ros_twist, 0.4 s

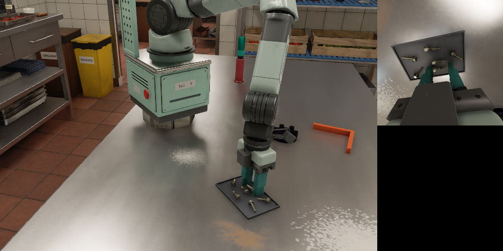R -26 -500 775, 0 0 -100, 9 100 0, 40. Camera -540 -1012 1318, 47 76 -46, 85 -53 0

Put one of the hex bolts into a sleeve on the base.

twist: {linear: {x: 0.000, y: 0.000, z: 0.000}, angular: {x: 0.00, y: 0.00, z: 0.00}}
gripper: {position: 0.000}
